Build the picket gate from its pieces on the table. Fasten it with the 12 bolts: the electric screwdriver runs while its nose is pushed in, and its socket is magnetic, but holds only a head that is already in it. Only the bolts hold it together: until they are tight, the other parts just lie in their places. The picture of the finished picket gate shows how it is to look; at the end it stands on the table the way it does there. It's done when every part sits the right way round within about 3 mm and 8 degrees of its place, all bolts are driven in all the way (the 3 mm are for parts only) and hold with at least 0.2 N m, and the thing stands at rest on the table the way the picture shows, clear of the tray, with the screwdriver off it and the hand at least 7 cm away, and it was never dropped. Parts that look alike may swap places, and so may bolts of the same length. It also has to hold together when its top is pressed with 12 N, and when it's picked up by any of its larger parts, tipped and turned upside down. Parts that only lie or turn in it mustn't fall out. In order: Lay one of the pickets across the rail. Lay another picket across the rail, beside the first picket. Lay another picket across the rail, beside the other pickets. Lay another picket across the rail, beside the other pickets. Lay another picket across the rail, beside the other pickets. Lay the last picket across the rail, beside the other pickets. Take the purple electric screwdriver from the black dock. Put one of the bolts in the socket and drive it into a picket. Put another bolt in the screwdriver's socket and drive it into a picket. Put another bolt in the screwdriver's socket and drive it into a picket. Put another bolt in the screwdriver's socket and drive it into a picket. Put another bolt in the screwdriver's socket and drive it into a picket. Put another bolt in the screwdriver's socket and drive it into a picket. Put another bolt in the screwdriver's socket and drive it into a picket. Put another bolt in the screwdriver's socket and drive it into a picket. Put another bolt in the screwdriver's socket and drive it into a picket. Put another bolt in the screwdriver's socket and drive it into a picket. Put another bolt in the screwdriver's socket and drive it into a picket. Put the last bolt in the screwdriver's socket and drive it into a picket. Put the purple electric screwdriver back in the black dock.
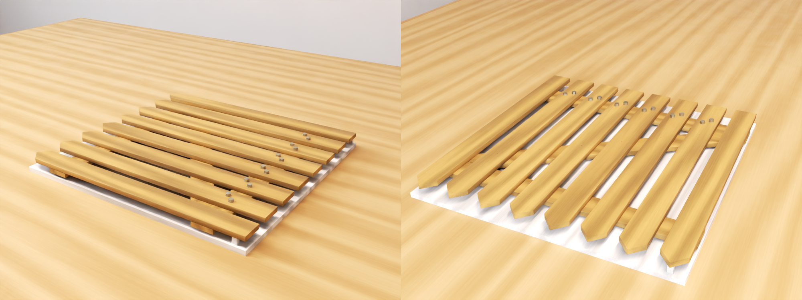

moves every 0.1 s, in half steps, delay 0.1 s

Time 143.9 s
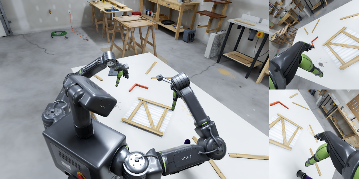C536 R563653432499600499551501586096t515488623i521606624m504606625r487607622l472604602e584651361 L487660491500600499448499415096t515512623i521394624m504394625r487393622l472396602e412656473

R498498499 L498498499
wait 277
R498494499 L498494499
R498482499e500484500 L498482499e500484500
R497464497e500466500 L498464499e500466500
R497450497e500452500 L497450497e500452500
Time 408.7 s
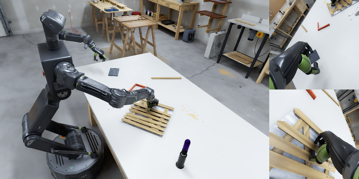C536 R540734505502598480543517588018t517524607i518568608m506545563r490543556l478542551e483655439 L428693618499600499401499512025t517481606i517425608m506456575r490459566l479461560e330641634

Rt500501500i500502500m500499503r500499502l500499502
Rl500499502
Rr500499502
Ri499499500m500500504r500499504l500499503
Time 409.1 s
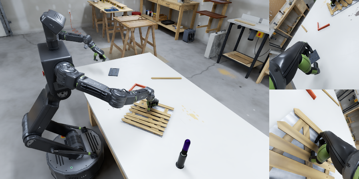C536 R540734505502598480543517588019t517523607i518571608m506544565r490542558l478541553e483655439 L428693618499600499401499512025t517481606i517425608m506456575r490460566l479461560e330641634

R498494499m500500506r500499505l500499504
R498490499m500500506r500499505l501498505e502488501
R500484500m500500505r500499504l501499504
R500484500r500499503
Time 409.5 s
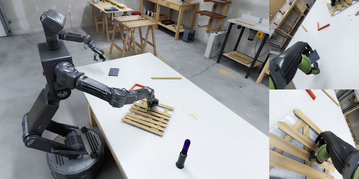C536 R540732505502598480544517588018t517524607i517570608m506544572r490541563l479539557e483654439 L428693618499600499401499512025t517481606i517425608m506456575r490460566l479461560e330640634

hold
R498496499l500500501
hold
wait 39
R500492497
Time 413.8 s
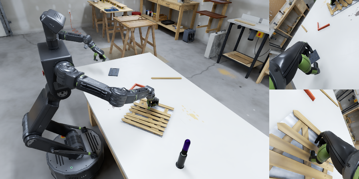C536 R540731505502598480543517588018t517524607i517570608m506544574r490540566l479539560e483653439 L428693618499600499401499512025t517481606i517425608m506456575r490460566l479461560e330640634

R499482494t500498500i500502500
R501470480500502497500t500497500i500503500
R505458460498506496500
R509452435498508493500
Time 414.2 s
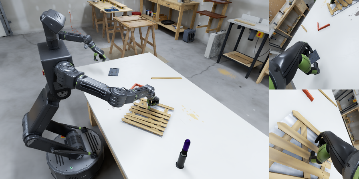C536 R541726501503598479545517587022t517521607i517573608m506544574r490540566l479539560e482650435 L429693618499600499401499512025t517481606i517425608m506456575r490460566l479461560e330640634

R510454418499510492500
R512456409499512492500
R513454405498512493500
R512454406498512493500
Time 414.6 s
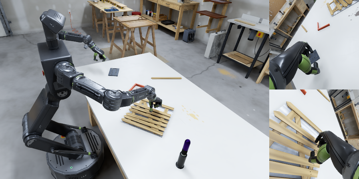C536 R544716482508597477553515583022t517521607i517573608m506544574r490540566l479539560e476645421 L428693618499600499401499512025t517481606i517425608m506456575r490460566l479461560e330640634

R514454408496512492500
R514454408496512492500 L498498499
R512454406498512493500
R511454408499512492500
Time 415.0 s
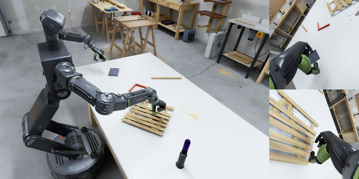C536 R548707462511596475561513578022t517521607i517573608m506544574r490540566l479539560e469642411 L428693618499600499401499512025t517481606i517425608m506456575r490460566l479461560e330640634

R511454408498512490500
R514454408498512490500
R514454408496512492500
R514452408496512492500
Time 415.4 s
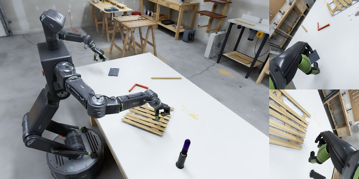C536 R551697442516595472569510572022t517521607i517573608m506544574r490540566l479539560e461639403 L429693618499600499401499512025t517481606i517425608m506456575r490460566l479461560e330640634

R511452408498514493500
R511452408499514492500
R511454408498512490500
R511456408498512490500
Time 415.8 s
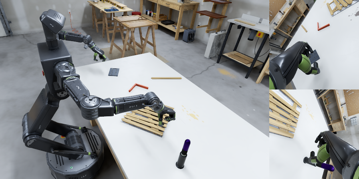C536 R554687422519593470576506565022t517521607i517573608m506544574r490540566l479539560e456637399 L429693618499600499401499512025t517481606i517425608m506456575r490460566l479461560e330640634

R512456406496512492500
R514456411496512492500
R512458416496512492500
R510464434498508493500
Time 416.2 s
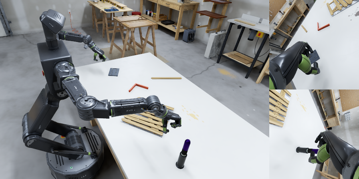C536 R557680405521592467581503559022t517521607i517573608m506544574r490540566l479539560e454636398 L429693618499600499401499512025t517481606i517425608m506456575r490460566l479461560e330640634

R506474455498506496500
R502484478
R499494492
hold
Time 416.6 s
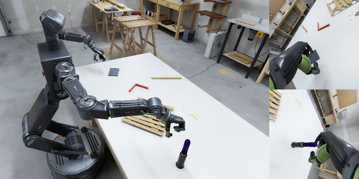C536 R559675396522591465583501555022t517521607i517573608m506544574r490540566l479539560e455636398 L429693618499600499401499512025t517481606i517425608m506456575r490460566l479461560e330640634

hold
hold
B500500501
B500501509
B500502522
